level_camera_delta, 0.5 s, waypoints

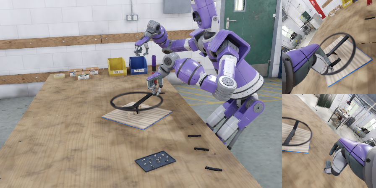R -10 364 1866, -1 100 0, -91 -1 -42, 13, tips 18 27 107, 18 67 108, 6 44 74, -10 40 66. L 60 484 1426, -4 100 -5, 78 0 -63, 1, tips 15 -34 124, 16 -55 126, 7 -44 67, -10 -42 59. Base. Camera 646, -1 32 95, 100 4 0

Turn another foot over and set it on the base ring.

R500500500500500500500t500499501i500500500m500500499r500500500 L501532499498501501499t501494499i501506498m500500500r500500500
